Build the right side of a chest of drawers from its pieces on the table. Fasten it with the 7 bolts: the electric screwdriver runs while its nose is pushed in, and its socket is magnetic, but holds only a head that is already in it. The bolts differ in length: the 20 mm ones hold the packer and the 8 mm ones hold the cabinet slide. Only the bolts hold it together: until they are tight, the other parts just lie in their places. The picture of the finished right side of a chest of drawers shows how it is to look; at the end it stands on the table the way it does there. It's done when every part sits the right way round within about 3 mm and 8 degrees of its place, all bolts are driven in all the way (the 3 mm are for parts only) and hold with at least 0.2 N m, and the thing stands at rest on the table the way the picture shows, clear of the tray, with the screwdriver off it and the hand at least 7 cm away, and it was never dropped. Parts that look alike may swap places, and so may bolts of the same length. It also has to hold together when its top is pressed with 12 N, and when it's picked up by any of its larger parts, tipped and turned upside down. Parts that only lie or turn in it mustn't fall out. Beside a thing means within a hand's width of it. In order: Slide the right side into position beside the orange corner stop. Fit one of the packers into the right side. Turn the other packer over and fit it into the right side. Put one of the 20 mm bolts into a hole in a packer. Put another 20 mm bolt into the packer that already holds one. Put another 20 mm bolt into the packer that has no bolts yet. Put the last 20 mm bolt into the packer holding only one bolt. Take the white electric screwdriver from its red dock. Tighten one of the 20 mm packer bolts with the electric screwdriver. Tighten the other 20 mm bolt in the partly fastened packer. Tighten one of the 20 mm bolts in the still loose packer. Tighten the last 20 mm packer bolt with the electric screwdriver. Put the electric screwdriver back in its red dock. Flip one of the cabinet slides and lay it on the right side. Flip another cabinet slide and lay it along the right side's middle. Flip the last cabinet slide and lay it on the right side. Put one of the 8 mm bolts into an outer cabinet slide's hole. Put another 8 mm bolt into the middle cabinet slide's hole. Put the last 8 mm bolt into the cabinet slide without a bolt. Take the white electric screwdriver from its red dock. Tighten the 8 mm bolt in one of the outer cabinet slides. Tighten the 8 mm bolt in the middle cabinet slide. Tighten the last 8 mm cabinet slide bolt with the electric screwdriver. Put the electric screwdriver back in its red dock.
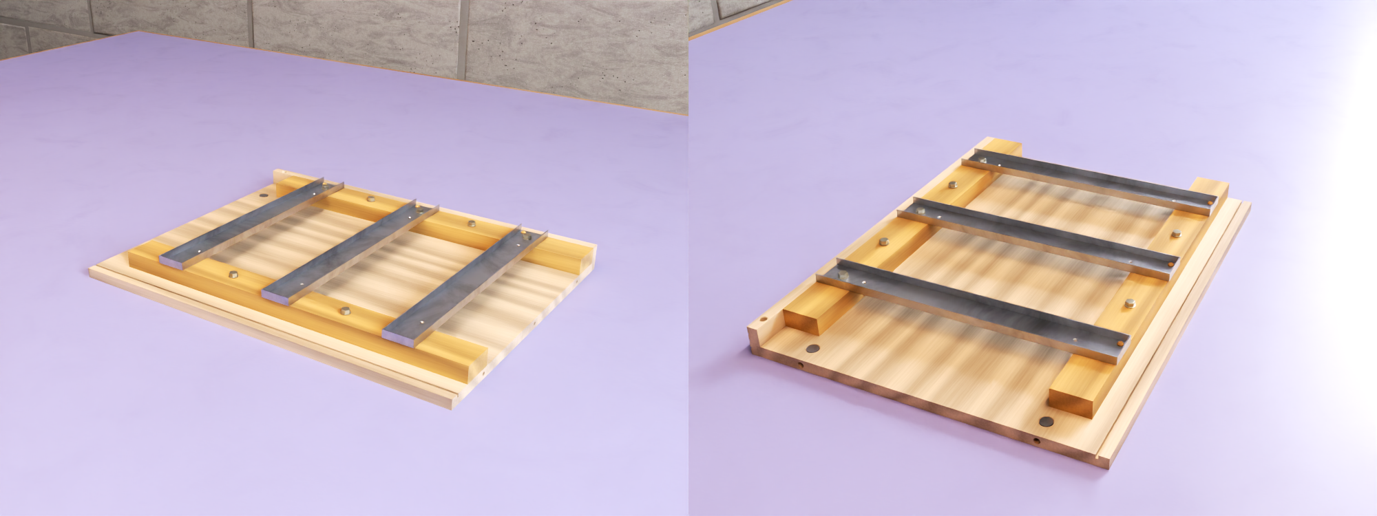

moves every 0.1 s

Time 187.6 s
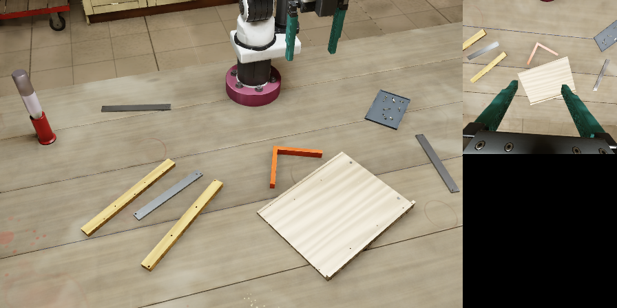C547 R534633441500600501597500526080

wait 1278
R500501499
R502505497500496500500
R505510493500492500500
R509520487500485501500
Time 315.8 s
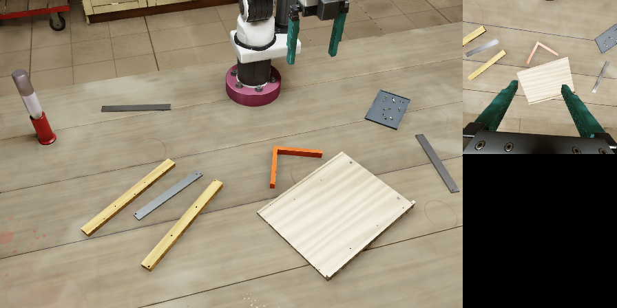C547 R535635439500600501595500531080

R513529481499478501460
R517536475499472501460
R520540471498468501460
R521543470498466501460
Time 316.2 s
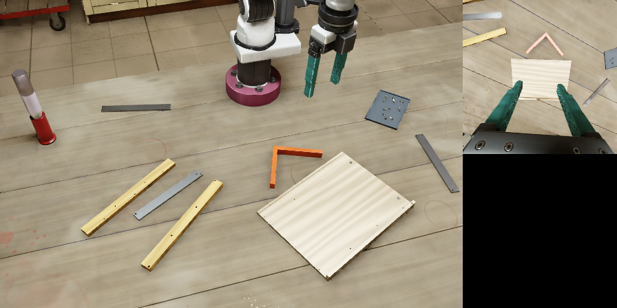C547 R542649430497600500577502564056

R522544470498466500468
R524544471498467500500
R526544471497468500500
R528544472497468500500
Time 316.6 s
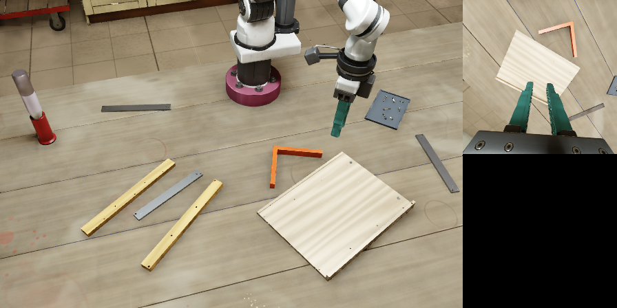C547 R551668418497600498539504592024

R527544473497468499500
R527544474497468499500
R526544474496468499500
R526544475496469499500
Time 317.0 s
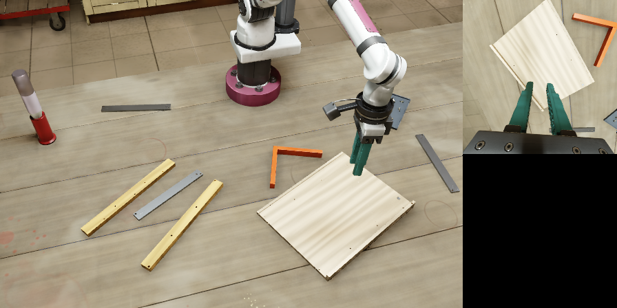C547 R562686407498600494495506600024

R527545475497469498500
R528546475497470498500
R528545476497471498500
R525540480497475498500
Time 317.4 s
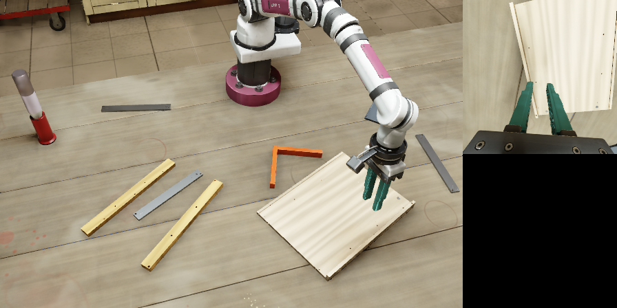C547 R573704398503600492454508589024

R521534484498480499500
R514524490498487499500
R508515494498493499500
R504507497
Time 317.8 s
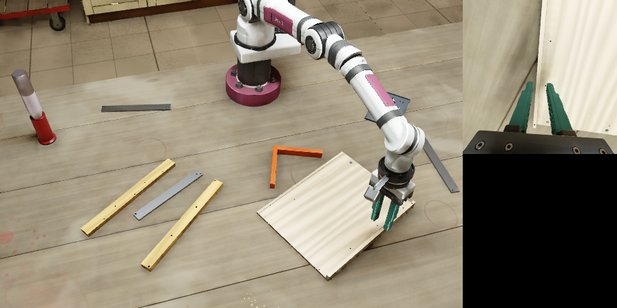C547 R579715394505600492437510577024

hold
R501500499500500499500
hold
hold
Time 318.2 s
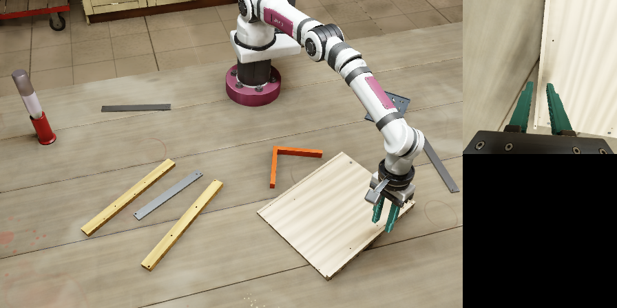C547 R579716393506599492437510577024

hold
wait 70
R500502500
R500505500
R501509500
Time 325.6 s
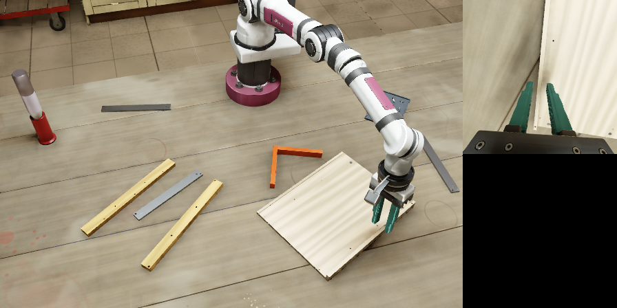C547 R579717393506599491437510577024

R502512500
R501513500
R501511500
R500508499
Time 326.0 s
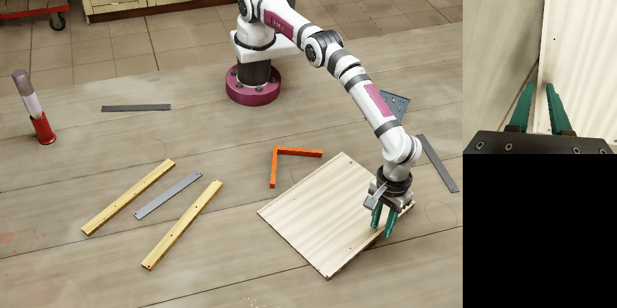C547 R580721393506599491437510577024

R500505499
hold
R500501500
R500500500500500500476
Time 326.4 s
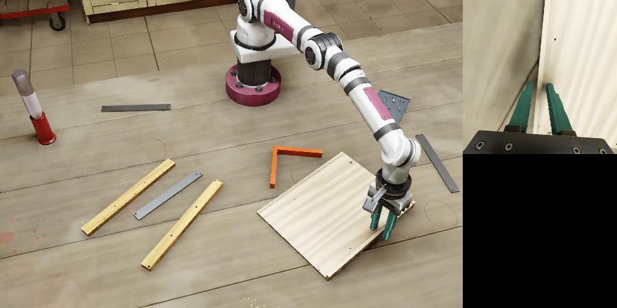C547 R580723393506599491437510577024

R500500500
hold
hold
hold
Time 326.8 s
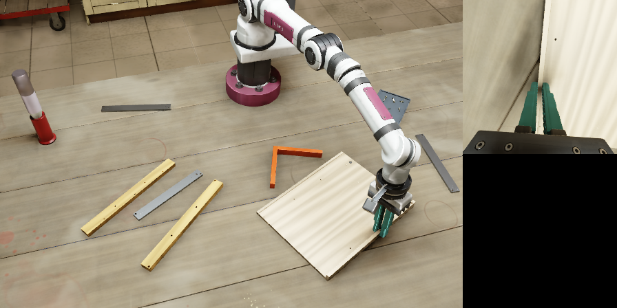C547 R580723393506599491437510577008

hold
hold
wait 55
R501500499
R503500500
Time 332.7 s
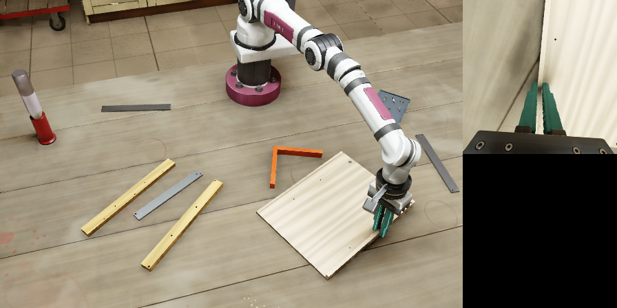C547 R580723393505600492437510577008

R505500502
R509500505
R513501508
R517501511
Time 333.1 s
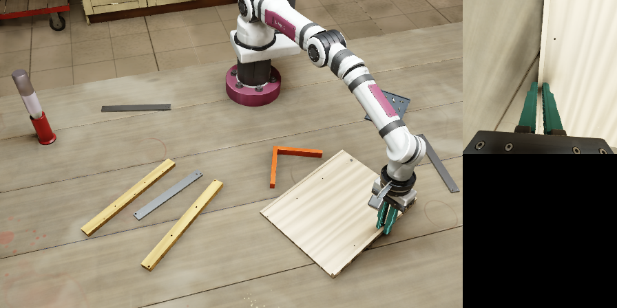C547 R582723395505600491436510576009

R518501512500502499500
R519501512500503499500
R519501513
R520501513500504498500
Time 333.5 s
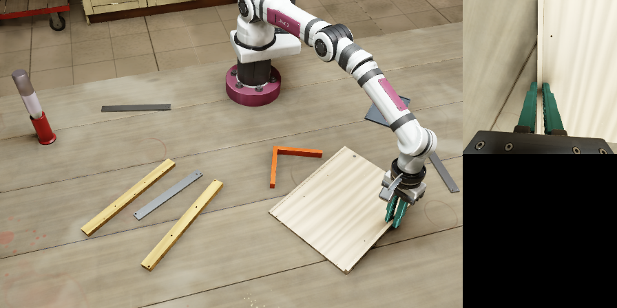C547 R589723400504600491436510577010

R518500513500505498500
R515500510500507498500
R510500506500509499500
R505500502500511498500
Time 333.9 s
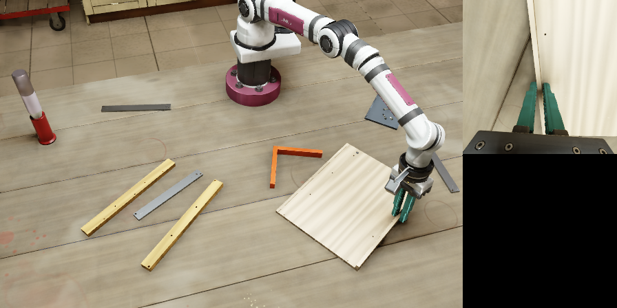C547 R594723404504600491443510582012

R500500498500513498500
R495500496500515499500
R490500493499515499500
R488500492499515499500
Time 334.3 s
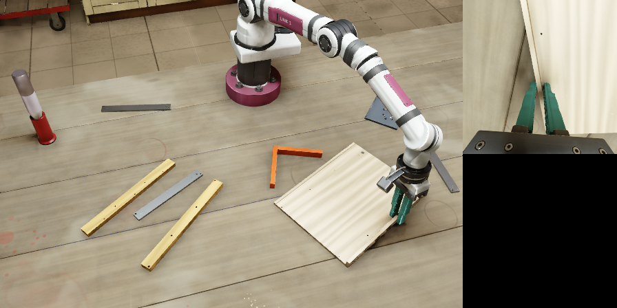C547 R591723402503599490458510590013

R485500490500515500500
R484500490500515500500
R484501490499514499500
R482501490499514500500
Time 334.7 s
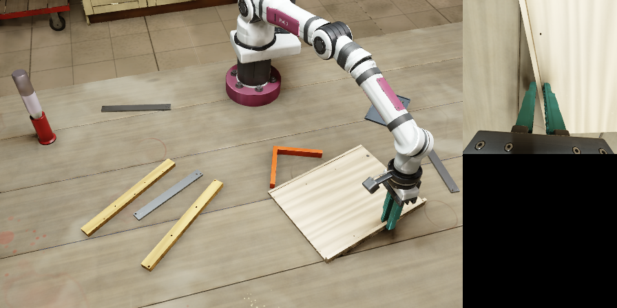C547 R585723399502600490475510596013

R482500491499513500500
R479500492500513500500
R478500494500514501500
R477501495501513501500
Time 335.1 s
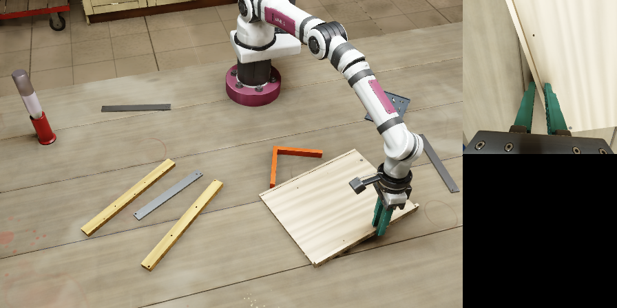C547 R578722395501599489490511599017

R476501496501513501500
R476502497501513501500
R476503498501513501500
R476503501502512501500
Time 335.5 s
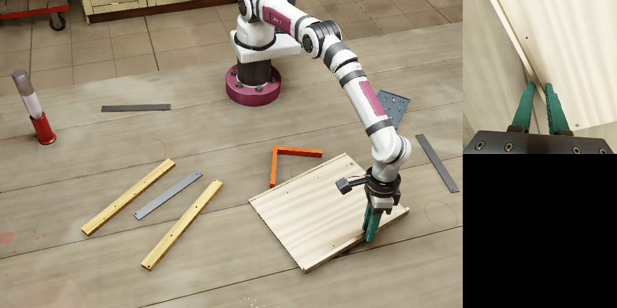C547 R572722391501599487502513599020

R501499500500500500500
R504500503
hold
R500500500
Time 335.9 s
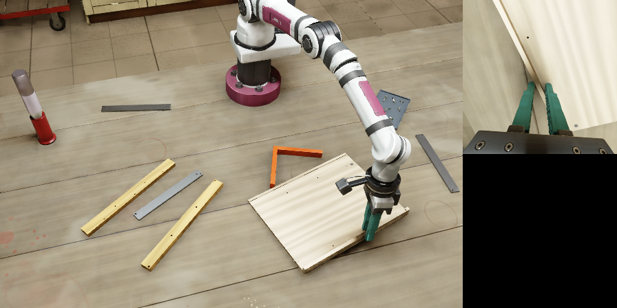C547 R572722391501599488499512599019

hold
hold
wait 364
R500500500500500500500
R500500500500496500500
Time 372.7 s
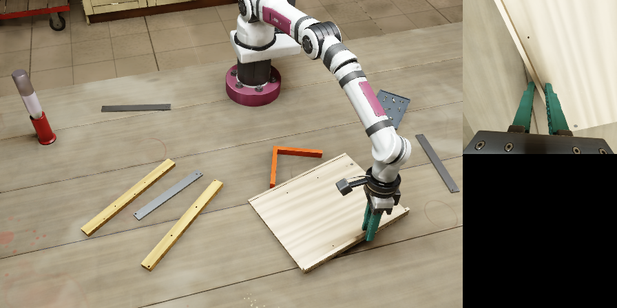C547 R572722391501599488497512599018

R500501500500491500500
R501501500500486500500
R501501500500483500500
R501502499500482500500
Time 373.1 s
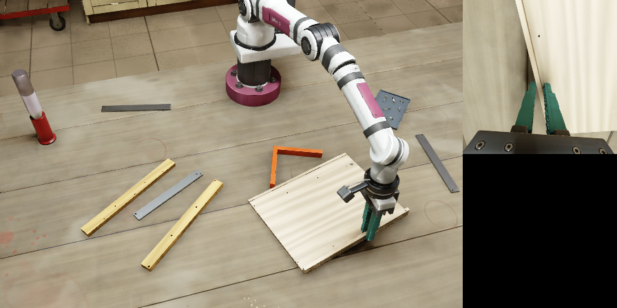C547 R572722391503599489475511596013

R501502499500483500500
R501502499500483500500
R501501499500487500500
R501501499499491500500
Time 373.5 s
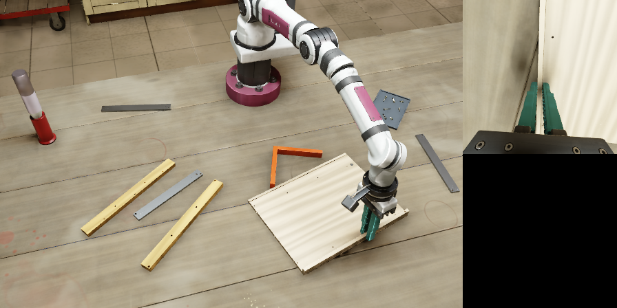C547 R572723391504599491453510588009

R501501499499496500500
R501502499499499500518
hold
hold
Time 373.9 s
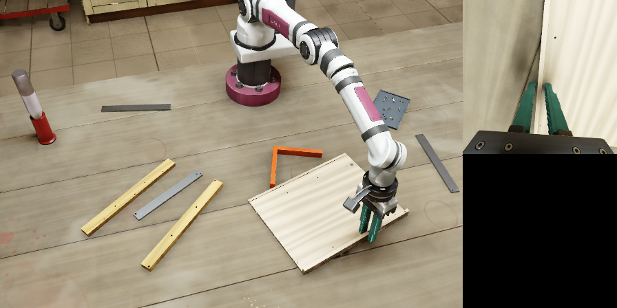C547 R572723391504599490451511586025

hold
hold
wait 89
R500500500
R500498500
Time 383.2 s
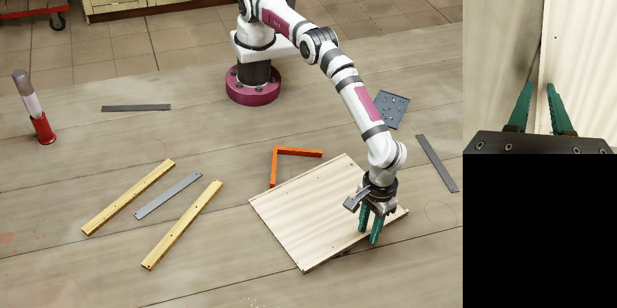C547 R572723391504599490451511587026

R500494500
R500488501
R498484501
R493483501501500500500
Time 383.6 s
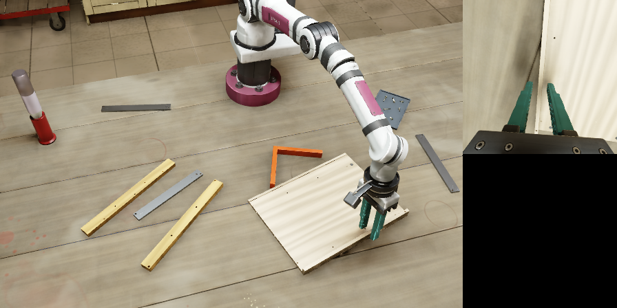C547 R572719391505599490451511587027

R486484501502500501540
R476489501502500502540
R465494501503500502540
R456497500504500502540
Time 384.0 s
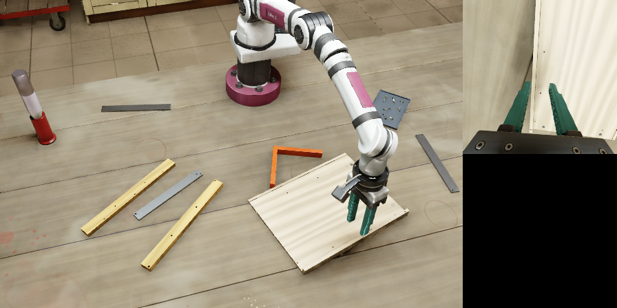C547 R562714391503600492451508587041

R450499500504500502536
R448499501503500502500
R448499501503500502500
R448501502503500502500
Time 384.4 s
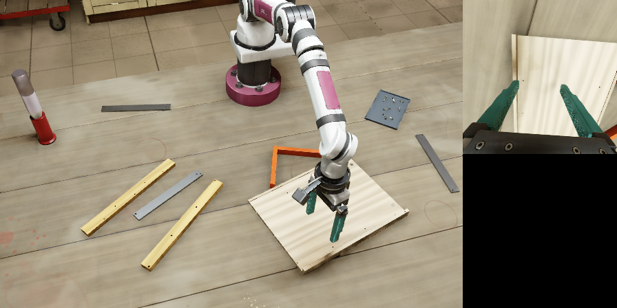C547 R542713391501600497451503587077

R449504501
R452505500
R457507498501500502500
R467510498
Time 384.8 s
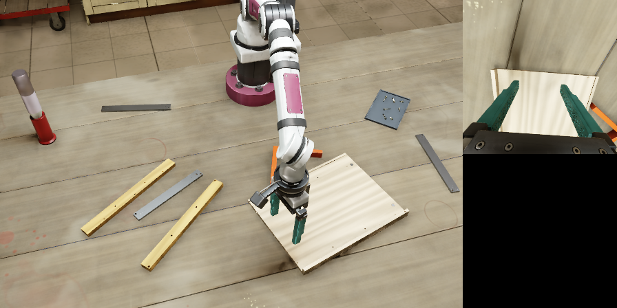C547 R522715391500600499451501587077

R477511498
R488509498
R496507499
hold
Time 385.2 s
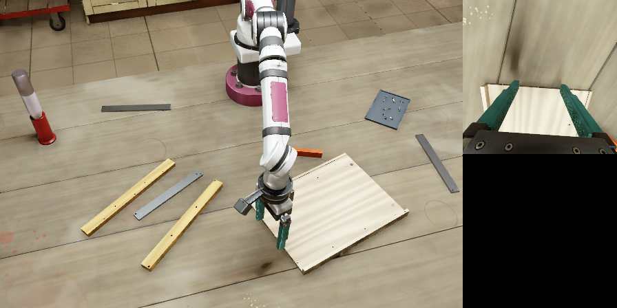C547 R515719391499600499451500587077

R500501500
hold
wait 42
R500501500
R500503500
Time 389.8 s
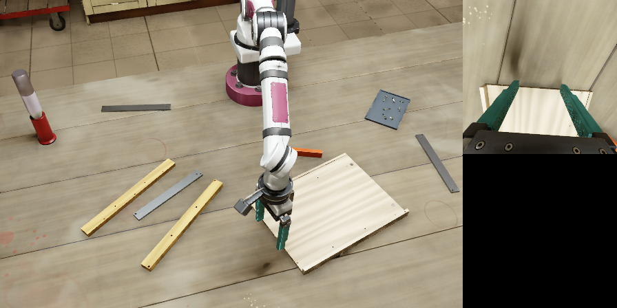C547 R515720391499600499451500587077

R501507500
R501511500
R501513501500501500500
R501511501
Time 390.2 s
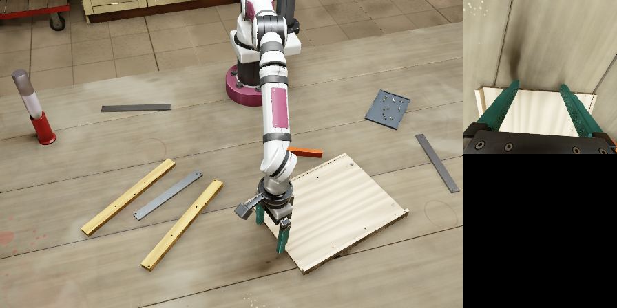C547 R516724391499600499451500587077

R502507501
R504503501
R506501503
R509501505
